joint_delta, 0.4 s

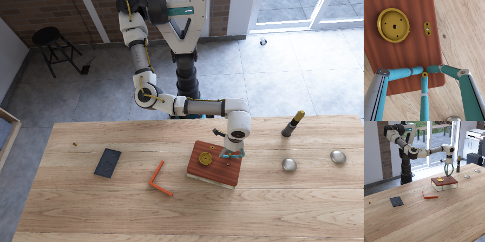R joints 66 -6 -80 78 62 -96 -41, 527 204 855, 0 0 -100, -52 85 0, 9, tips 0 -10 198, 10 6 199, -10 6 199. Torso joints 395. Base. Camera 880 70 1808, -49 -8 -86, -2 100 -9

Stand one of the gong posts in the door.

R494498494492495509495491t500502499i493497498m506498498 B500500500
